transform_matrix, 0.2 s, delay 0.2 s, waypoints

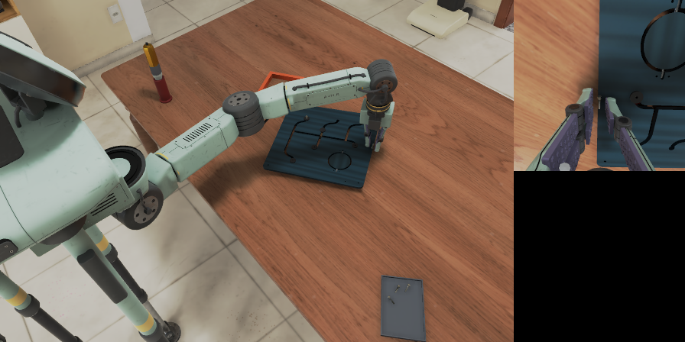R 906 -107 46, 4 2 -100, -58 82 0, 16. Base. Camera 178 -700 1014, 31 57 -76, 80 -58 -11
matrix: -0.817 -0.575 0.036 0.906 -0.575 0.818 0.025 -0.107 -0.044 -0.001 -0.999 0.046; gripper: 0.016
base: 0.000 0.000 0.000

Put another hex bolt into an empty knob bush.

matrix: -0.733 -0.569 0.371 0.898 -0.504 0.822 0.265 -0.112 -0.456 0.008 -0.890 0.050
